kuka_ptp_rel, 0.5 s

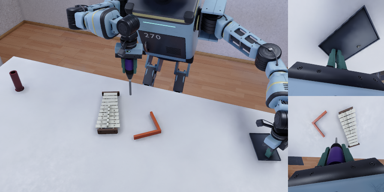R joints 131 17 -83 93 -81 99 -119, 495 -34 268, 5 1 -100, 26 -96 1, 37. L joints 109 60 -99 48 99 -73 42, 539 619 16, 0 -1 -100, -82 57 -1, 6. Torso joints 375. Base. Camera 1372 341 965, -70 -25 -67, -33 94 0

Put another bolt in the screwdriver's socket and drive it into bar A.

R: GRIP(1.5)
L: PTP_REL {A1 0.13, A2 1.39, A3 -0.03, A4 3.02, A5 -0.66, A6 0.28, A7 1.69}
L: GRIP(0.0)
